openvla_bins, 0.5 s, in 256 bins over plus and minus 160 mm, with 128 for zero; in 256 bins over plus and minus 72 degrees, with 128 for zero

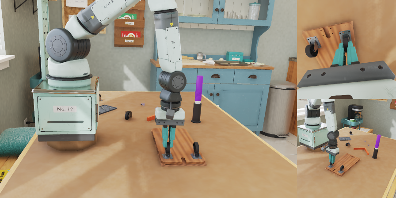R 68 154 943, -5 97 24, -99 -2 -11, 11. Camera 453, 4 -96 -26

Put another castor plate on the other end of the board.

128 126 128 128 128 128 74
